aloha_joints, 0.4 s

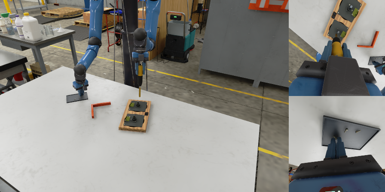R joints 2 22 61 -13 -93 129, 521 -281 24, -18 -21 -96, 76 -65 0, 6. L joints -7 24 101 -3 -111 20, 597 167 259, 24 2 -97, 26 -97 4, 31. Torso joints 734. Base. Camera 1657 290 791, -83 -8 -55, -9 100 1
[-0.119, 0.426, 1.759, -0.060, -1.937, 0.356, 0.33, 0.039, 0.384, 1.059, -0.219, -1.617, 2.251, 0.07, 0.734, 0.000, 0.000, 0.000]

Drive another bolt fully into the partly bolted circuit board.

[-0.119, 0.426, 1.762, -0.061, -1.939, 0.356, 0.00, 0.039, 0.385, 1.045, -0.220, -1.606, 2.253, 0.22, 0.735, 0.000, 0.000, 0.000]
